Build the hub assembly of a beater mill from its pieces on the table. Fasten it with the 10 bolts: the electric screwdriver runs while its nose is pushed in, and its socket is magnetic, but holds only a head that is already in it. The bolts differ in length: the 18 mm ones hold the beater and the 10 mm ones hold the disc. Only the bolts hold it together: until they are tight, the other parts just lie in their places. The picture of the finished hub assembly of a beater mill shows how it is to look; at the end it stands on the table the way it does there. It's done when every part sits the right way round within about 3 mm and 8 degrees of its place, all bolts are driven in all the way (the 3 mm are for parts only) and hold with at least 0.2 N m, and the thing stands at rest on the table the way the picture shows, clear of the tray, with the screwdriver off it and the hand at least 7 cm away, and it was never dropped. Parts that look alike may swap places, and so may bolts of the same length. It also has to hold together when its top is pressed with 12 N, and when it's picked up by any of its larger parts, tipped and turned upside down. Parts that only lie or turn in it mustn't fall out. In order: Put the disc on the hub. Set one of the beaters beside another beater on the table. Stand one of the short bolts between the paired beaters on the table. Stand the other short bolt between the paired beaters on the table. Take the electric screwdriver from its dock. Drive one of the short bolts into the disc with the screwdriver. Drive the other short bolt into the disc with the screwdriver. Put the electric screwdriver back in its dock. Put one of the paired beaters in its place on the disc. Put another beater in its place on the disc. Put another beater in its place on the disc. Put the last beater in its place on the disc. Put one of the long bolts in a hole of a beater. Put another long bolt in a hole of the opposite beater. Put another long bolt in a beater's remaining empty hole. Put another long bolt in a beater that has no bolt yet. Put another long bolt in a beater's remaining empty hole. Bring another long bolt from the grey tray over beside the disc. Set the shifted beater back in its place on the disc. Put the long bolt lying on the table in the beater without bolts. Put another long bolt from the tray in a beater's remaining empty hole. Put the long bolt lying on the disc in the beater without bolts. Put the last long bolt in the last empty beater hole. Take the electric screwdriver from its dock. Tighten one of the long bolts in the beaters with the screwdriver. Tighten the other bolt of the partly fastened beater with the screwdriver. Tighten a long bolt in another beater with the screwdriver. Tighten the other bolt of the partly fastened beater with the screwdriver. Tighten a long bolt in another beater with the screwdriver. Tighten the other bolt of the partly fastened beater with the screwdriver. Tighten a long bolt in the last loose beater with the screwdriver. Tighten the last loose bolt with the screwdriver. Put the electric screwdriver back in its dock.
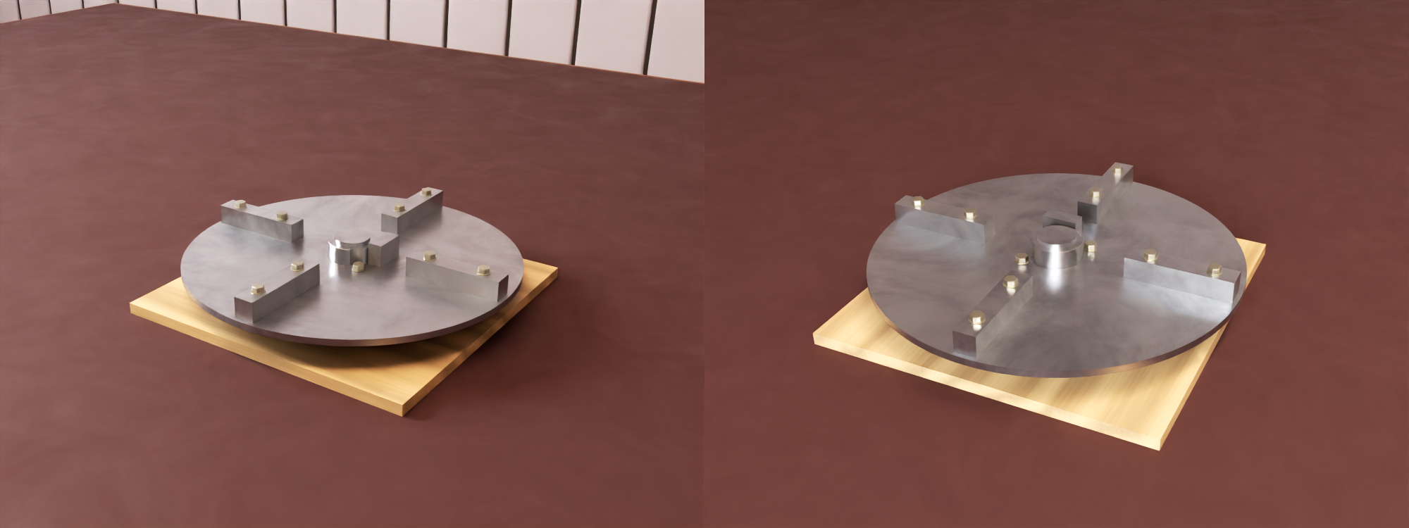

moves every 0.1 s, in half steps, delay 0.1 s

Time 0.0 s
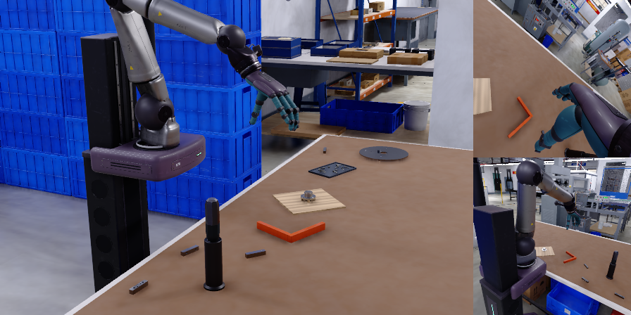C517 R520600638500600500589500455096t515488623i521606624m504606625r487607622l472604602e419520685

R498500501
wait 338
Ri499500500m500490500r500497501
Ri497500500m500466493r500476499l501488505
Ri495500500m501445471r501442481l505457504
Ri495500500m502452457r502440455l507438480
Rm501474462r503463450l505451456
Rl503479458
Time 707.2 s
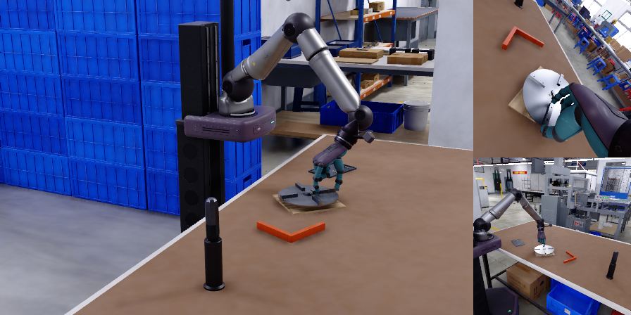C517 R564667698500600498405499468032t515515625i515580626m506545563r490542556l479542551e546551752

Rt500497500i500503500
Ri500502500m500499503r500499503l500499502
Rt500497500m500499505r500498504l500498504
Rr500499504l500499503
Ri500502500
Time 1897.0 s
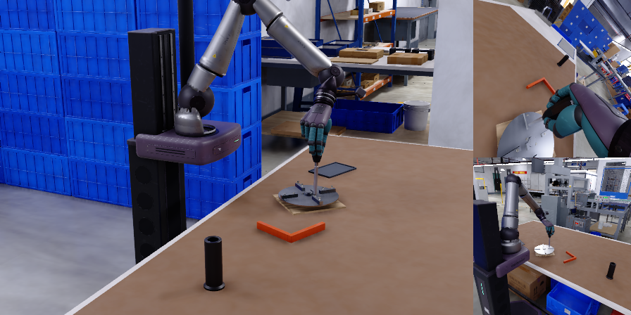C517 R555632682495600492458491410019t515531623i523563624m506567624r490543556l478542550e504527739

R495502503501458497500
R495502503500460500500
R497502502500472500500
hold
R497502499
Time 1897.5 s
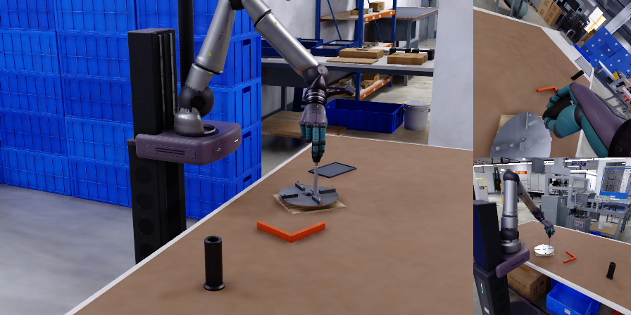C517 R555633683498600491487491401019t515531623i523563624m506567624r490543556l478542550e497523738

hold
hold
hold
hold
hold
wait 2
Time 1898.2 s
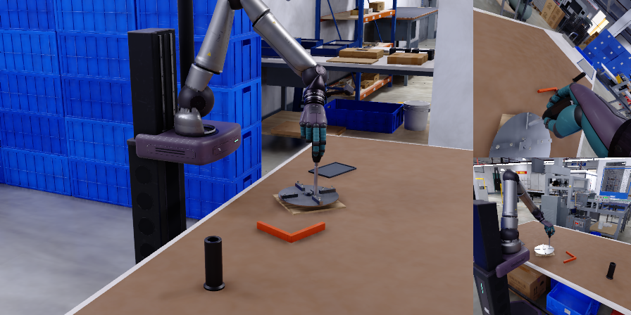C517 R555633683499600491489491401019t515531623i523563624m506567624r490543556l478542550e496523738

hold
hold
hold
hold
hold
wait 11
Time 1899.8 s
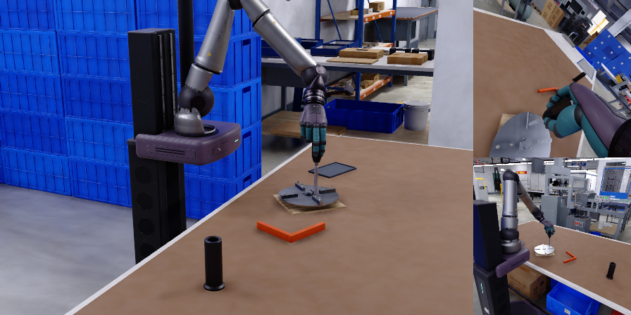C517 R555633683499600491489491401019t515531623i523563624m506567624r490543556l478542550e496523738

hold
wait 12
R496498498
R496492498
R495484496
R495478496
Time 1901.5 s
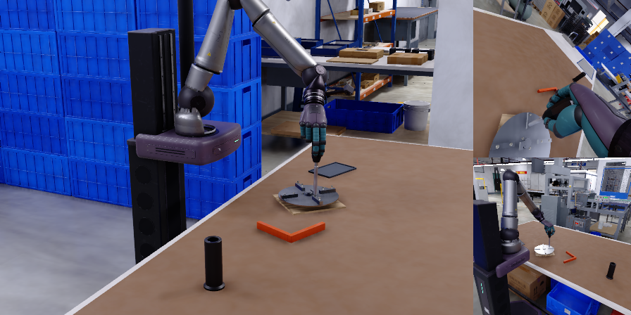C517 R555632683499600491489491401019t515531623i523563624m506567624r490543556l478542550e496523738

R494478494
hold
R496494498
hold
hold
hold
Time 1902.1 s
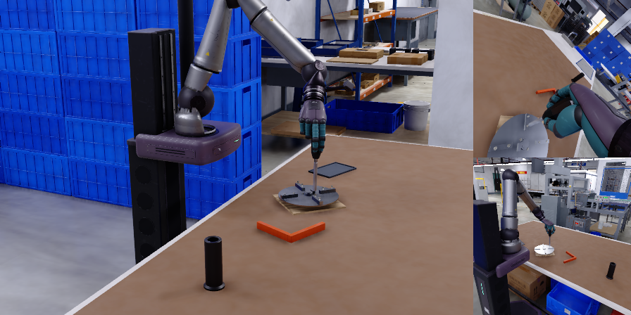C517 R555630682499600491489491401019t515531623i523563624m506567624r490543556l478542550e493522738

hold
hold
hold
hold
hold
hold
hold
hold
Rt502527489
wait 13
Rt503527489
hold
hold
hold
hold
hold
hold
Rt502527489
hold
hold
hold
hold
hold
hold
hold
hold
hold
Rt501527489
hold
hold
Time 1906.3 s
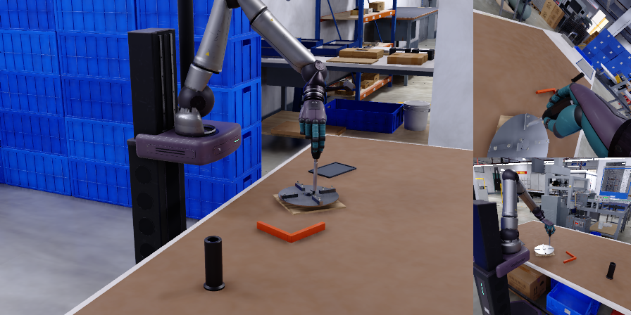C517 R555630682499600491489491401019t515531624i523563624m506567624r490543556l478542550e493522738

hold
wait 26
R498502501
R501508502
R501510502
R501508502
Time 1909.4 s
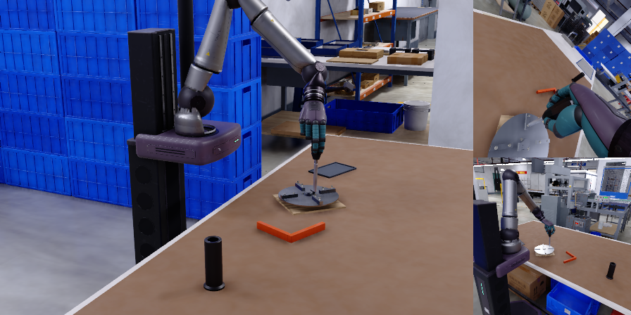C517 R555631682499600491489491401019t515531624i523563624m506567624r490543556l478542550e494522738

R498506501
R498504501500502500500
R500502500500514500500
R501500497500528500500
R501498497500538500500
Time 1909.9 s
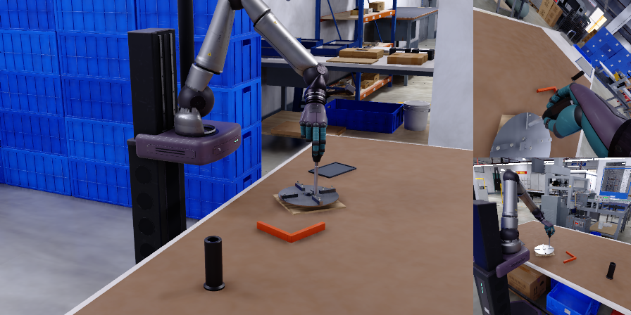C517 R555632683498600491484491402019t515531624i523563624m506567624r490543556l478542550e497523738

R499498496500542500500
R498498497500542500500
R498498497500542500500
R498498497500542500500
R498498497500544500500e537520490
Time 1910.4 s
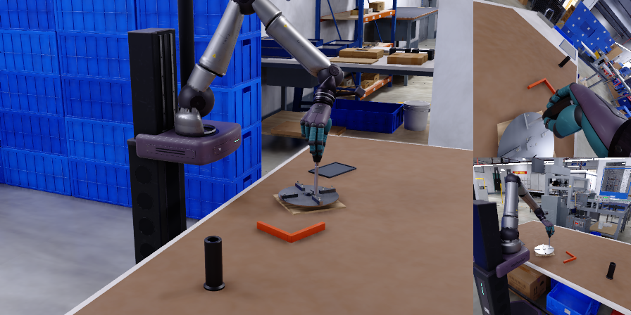C517 R556632682496600492454491412019t515531624i523563624m506567624r490543556l478542550e504527739

R498498497500544500500
R498498497500544500500
R497498495500542500500
R497498495500540500500
R497498495500530500500
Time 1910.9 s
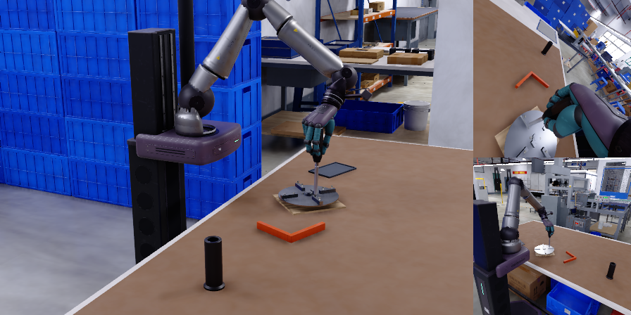C517 R555632682493600494427491432019t515531623i523563624m506567624r490543556l478542550e512531737

hold
hold
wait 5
Ri499490496
hold
hold
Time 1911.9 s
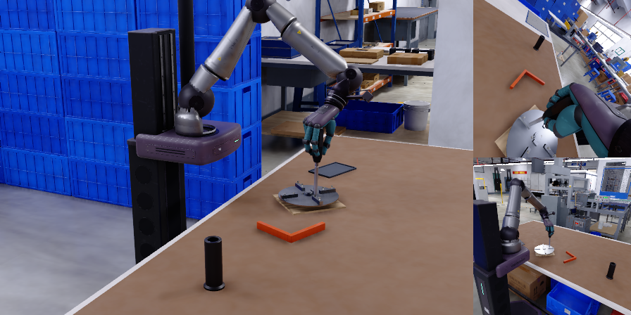C517 R555632681493600494421491439019t515531623i523563624m506567624r490543556l478542550e515533736

hold
hold
hold
hold
hold
hold
hold
hold
hold
Rt502527489
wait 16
R497498499
R497500499
Rt503527489
R497502499
R497504499
Rt502527489
R497506499
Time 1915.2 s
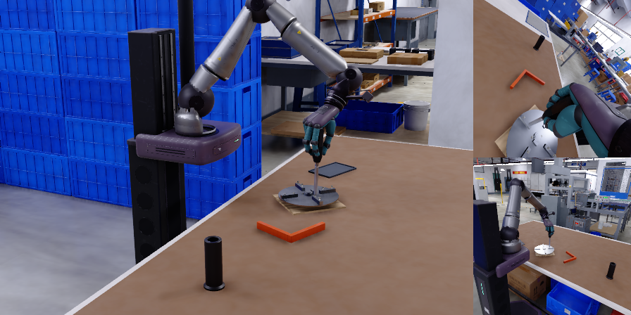C517 R555633681493600494421491439019t516531623i523563624m506567624r490543556l478542550e515533736

R497506499
R497506499
R497508499
hold
R498508501
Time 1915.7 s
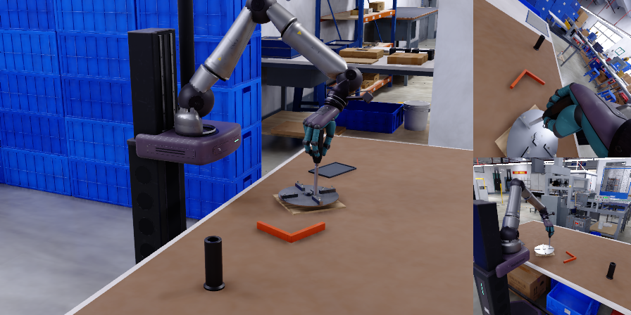C517 R555633681493600494421491439019t516531623i523563624m506567624r490543556l478542550e515533736

R498508501
R497508502
R496506501
R494506499i498490497
hold
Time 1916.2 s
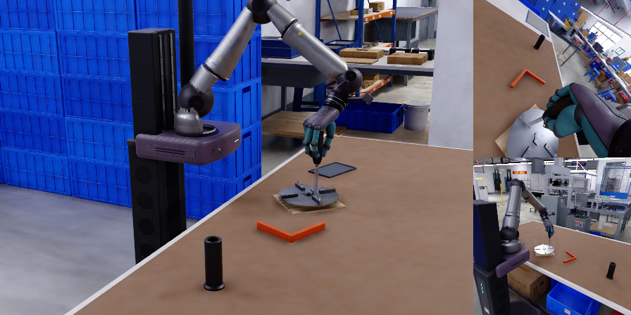C517 R555634681493600494421491439019t516531623i523563624m506567624r490543556l478542550e516534736

R496506498
Rt501526489
hold
hold
hold
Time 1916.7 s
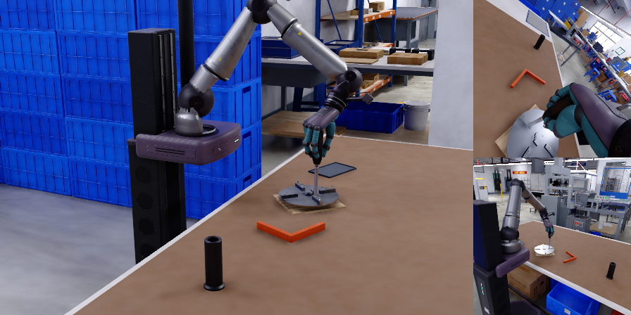C517 R555634681493600494421491439019t515531623i523563624m506567624r490543556l478542550e516534736

hold
R498506501
hold
hold
R496508501
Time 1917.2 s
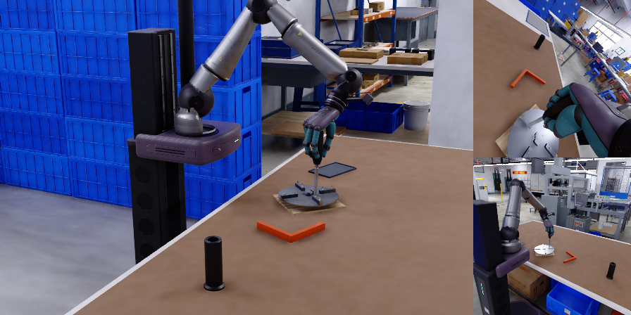C517 R555634681493600494421491440019t515531623i523563624m506567624r490543556l478542550e516534736

hold
hold
hold
hold
hold
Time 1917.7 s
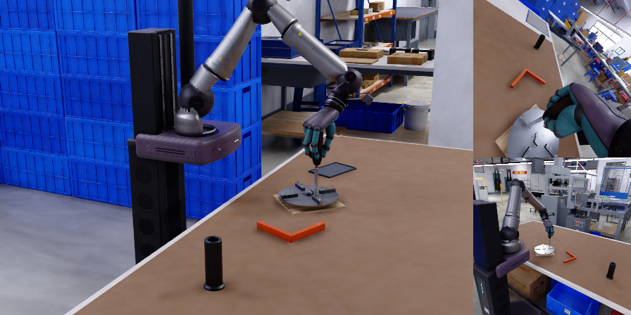C517 R555634681493600494421491440019t515531623i523563624m506567624r490543556l478542550e516534736

hold
R497506499
hold
hold
R496506501
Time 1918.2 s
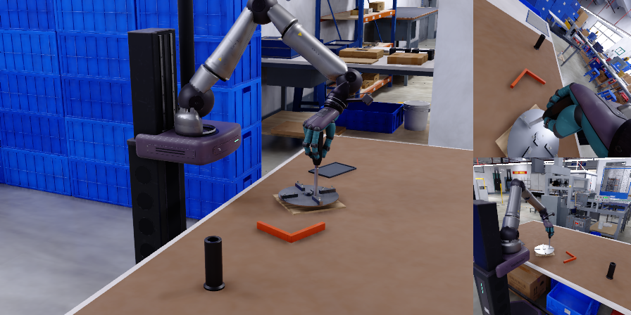C517 R555635681493600494421491440019t515531623i523563624m506567624r490543556l478542550e516534736

hold
hold
hold
R497506499
hold
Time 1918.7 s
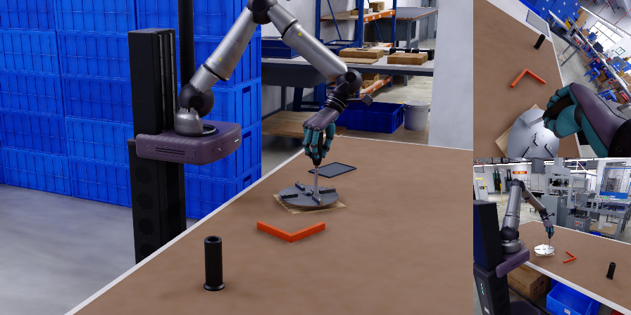C517 R555635681493600494421491439019t515531623i523563624m506567624r490543556l478542550e516534736

R497508499t501526490
hold
hold
hold
hold
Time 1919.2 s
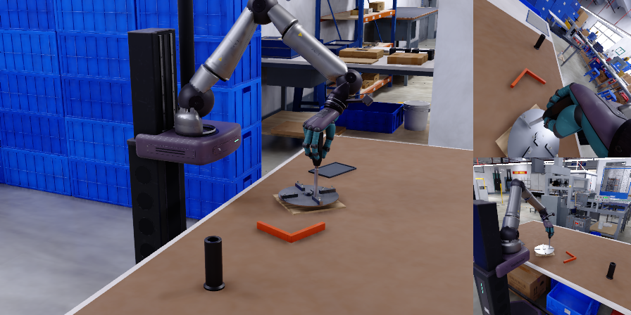C517 R555635681493600494421491439019t515531623i523563624m506567624r490543556l478542550e516534736

hold
R496506501
hold
hold
hold
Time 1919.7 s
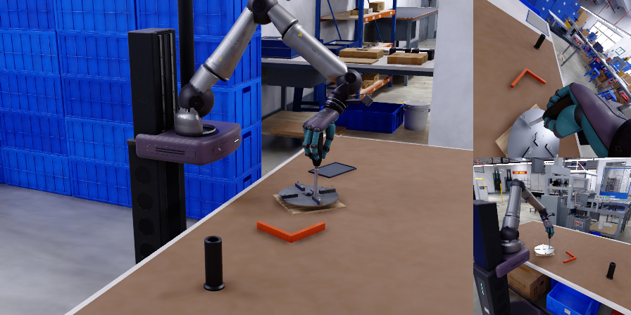C517 R555635681493600494421491439019t514531623i523562624m506568624r490543556l478542550e516534736

R496506501t508528490i499493498
Rt510528489
R497508502i499491497
R496508501t504527489
hold
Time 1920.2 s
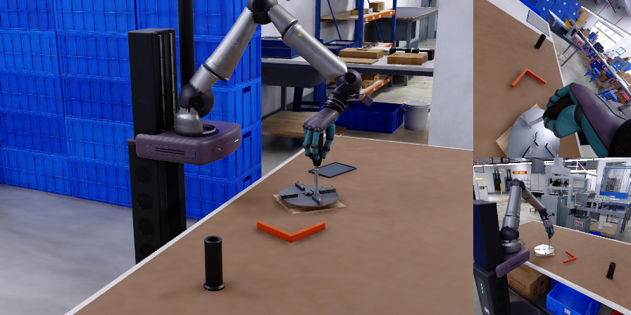C517 R555635681493600494421491439019t515531623i523563624m506567624r490543556l478542550e516534737

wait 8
R497502499
R497498499
R497496499
R496496498
hold
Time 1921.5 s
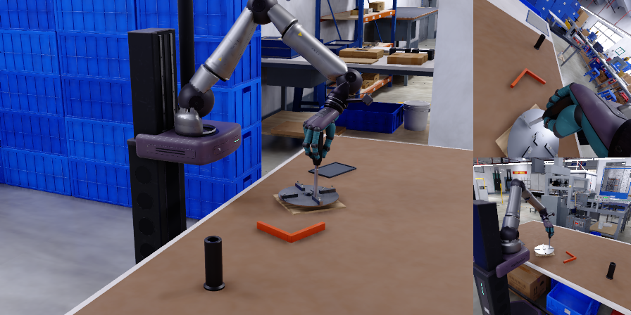C517 R555635681493600494421491439019t515531623i523563624m506567624r490543556l478542550e516534736

R497498499
R497498499
hold
hold
hold
Ri498490496
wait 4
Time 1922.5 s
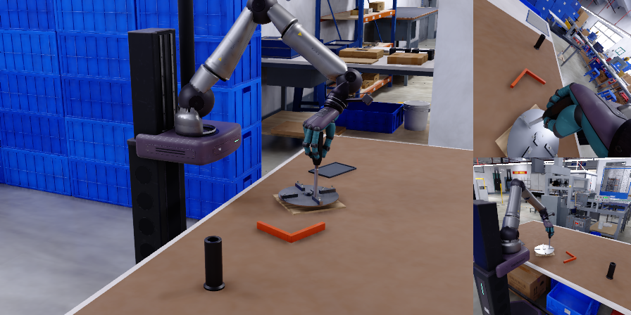C517 R555635681493600494421491439019t515531623i523563624m506567624r490543556l478542550e516534736

hold
hold
hold
hold
hold
Rt502527489
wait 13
R497496499
R497484499
R498468497
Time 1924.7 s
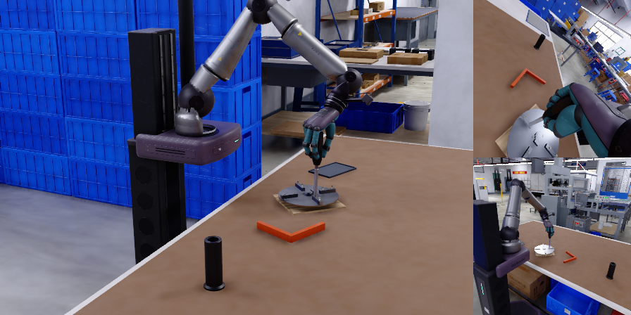C517 R555635681493600494421491439019t515531623i523563624m506567624r490543556l478542550e516534736

R498446489
R497438481
R498450472501500497500
R499468469
R499492474499500498500
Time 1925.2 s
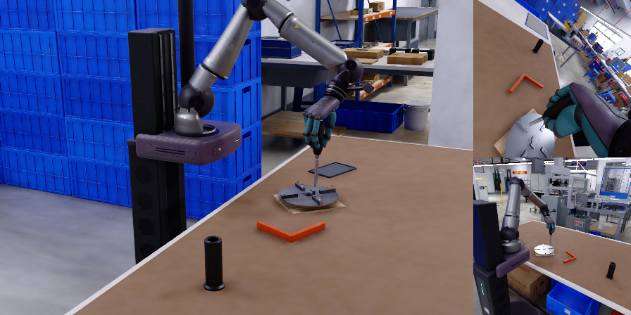C517 R555625679493600494421491439019t515531623i523563624m506567624r490543556l478542550e512531736

R501508480499500498500i499490497
R499520488
R499522491499500498500
R497518495
R498512497
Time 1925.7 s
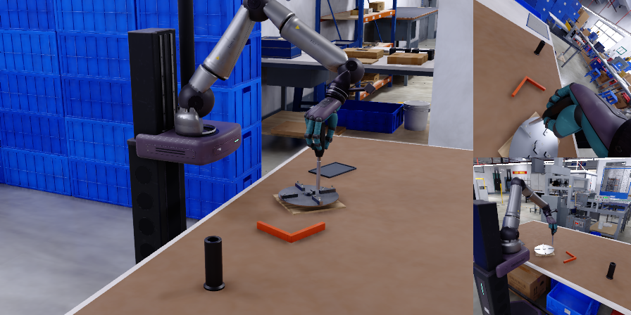C517 R556627674494600494421492439019t516531623i523563624m506567624r490543556l478542550e513532734

R497506499
hold
Rt501526489
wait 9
Rt501526490
hold
hold
hold
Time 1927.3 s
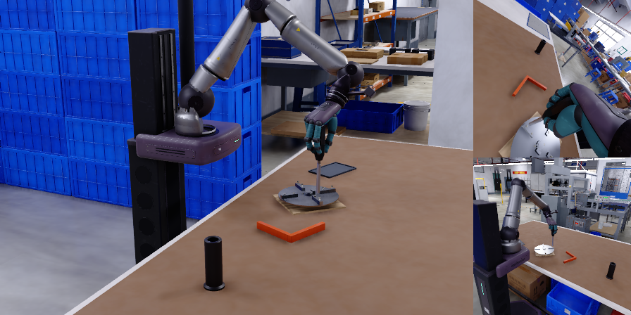C517 R556629674494600494421492439019t515531623i523563624m506567624r490543556l478542550e514533734

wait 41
R499500498
R502506499
R504510499
R506512501
R504510499
R500508500
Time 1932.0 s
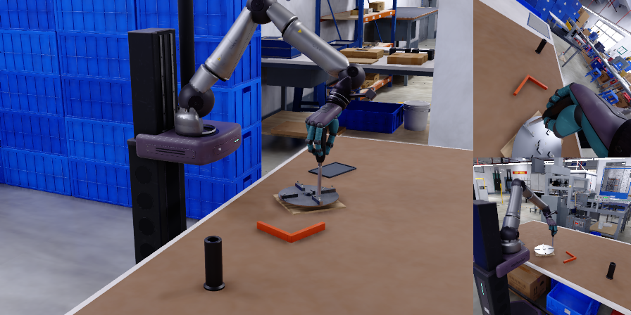C517 R557631674494600494421492439019t515531623i523563624m506567624r490543556l478542550e516534734

hold
R497502499
R497502499
hold
R496500498
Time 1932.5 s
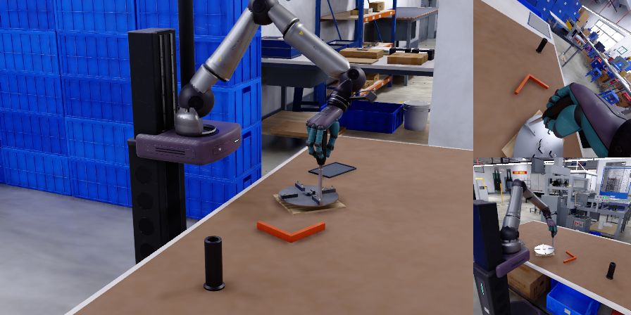C517 R557632674494600494421492439019t515531623i523563624m506567624r490543556l478542550e517534734

hold
hold
R497498499
hold
hold
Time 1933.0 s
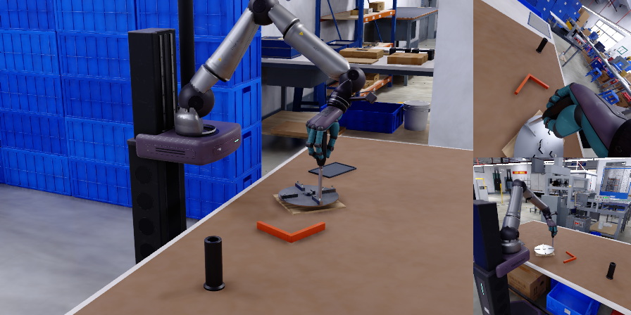C517 R557633674494600494421492439019t515531624i523563624m506567624r490543556l478542550e517535734

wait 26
R499500498
hold
R498502501
R498502501
hold
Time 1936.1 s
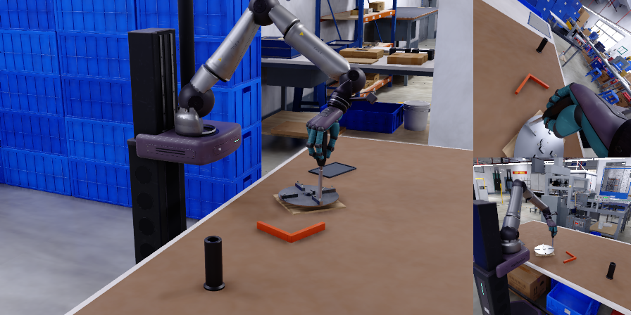C517 R557633674494600494421492439019t515531623i523563624m506567624r490543556l478542550e517535734

R497504499
hold
R497506499
R497506499
R497508499
hold
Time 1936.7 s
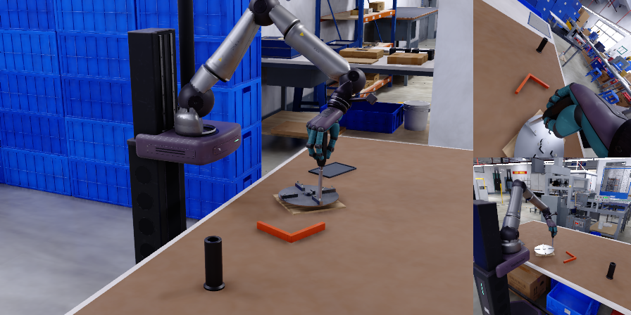C517 R557633674494600493421492439019t515531623i523563624m506567624r490543556l478542550e518535734

R498508501
hold
R496508501
hold
R496506498
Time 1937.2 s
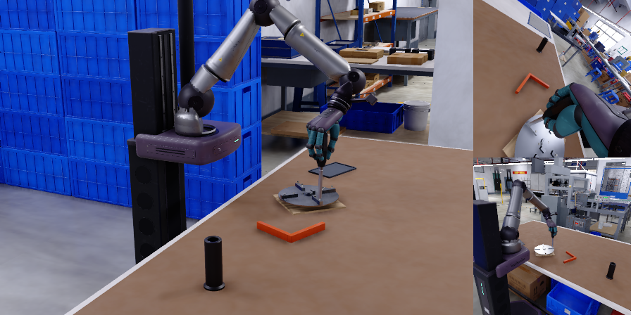C517 R557634674494600493421491439019t515531623i523563624m506567624r490543556l478542550e518535734

hold
hold
hold
R496506501
hold
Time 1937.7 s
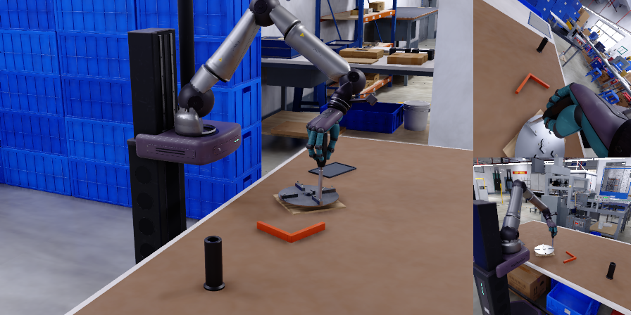C517 R557634674494600493421492439019t515531623i523563624m506567624r490543556l478542550e518535734

hold
R497506499
hold
R497506499
hold
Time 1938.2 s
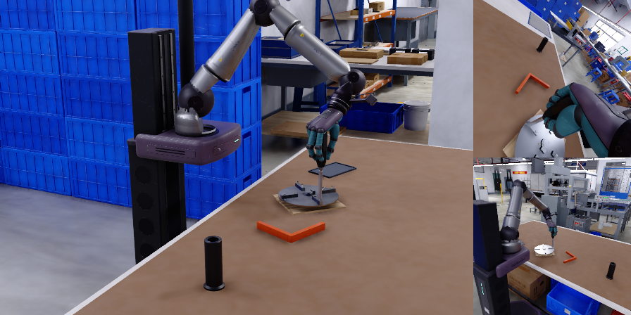C517 R557634674494600493421492439019t515531623i523563624m506567624r490543556l478542550e518535734

hold
R496506501
hold
R497508502
hold
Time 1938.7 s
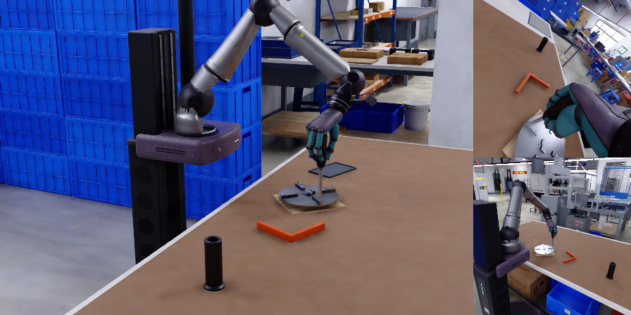C517 R557634674495600493421492439019t515531623i523563624m506567624r490543556l478542550e518535734

hold
R497506499
hold
R497506499t502526489
hold
